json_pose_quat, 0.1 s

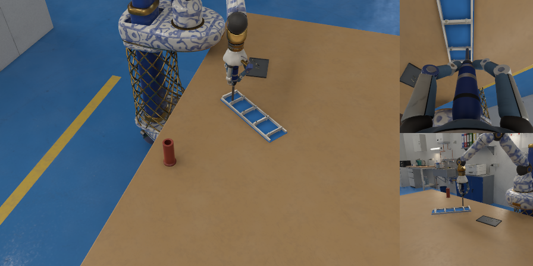R 386 -348 135, -1 3 -100, -93 -37 0, 20, tips 0 -18 145, 18 10 145, -12 8 145. Base. Camera 670 -1550 1056, -24 67 -71, 94 33 -1
{"arm": {"position": [0.386, -0.348, 0.135], "rotation": [0.009, -0.826, 0.563, 0.010], "gripper": 0.020, "thumb": [0.000, -0.018, 0.145], "index": [0.018, 0.010, 0.145], "middle": [-0.012, 0.008, 0.145]}, "base": [0.000, 0.000, 0.000]}

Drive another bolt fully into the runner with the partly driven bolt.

{"arm": {"position": [0.386, -0.348, 0.131], "rotation": [0.010, -0.826, 0.563, 0.011], "gripper": 0.018, "thumb": [-0.001, 0.011, 0.127], "index": [-0.015, -0.011, 0.120], "middle": [0.019, -0.012, 0.117]}}
